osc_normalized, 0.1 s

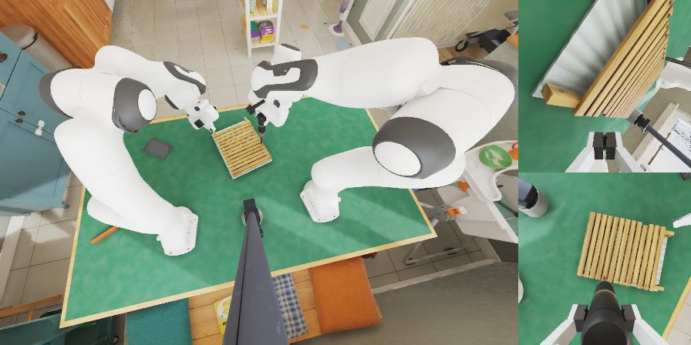R 380 -126 263, -18 36 -92, 89 46 0, 36. L 495 124 100, -55 -44 -71, -31 -69 66, 3. Camera -105 -11 887, 35 -7 -93, -21 -98 0

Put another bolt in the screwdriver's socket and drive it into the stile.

[0.000, 0.000, 0.000, 0.000, 0.000, 0.000, 1.00, 0.008, -0.089, 0.013, 0.024, 0.090, 0.064, 0.87]
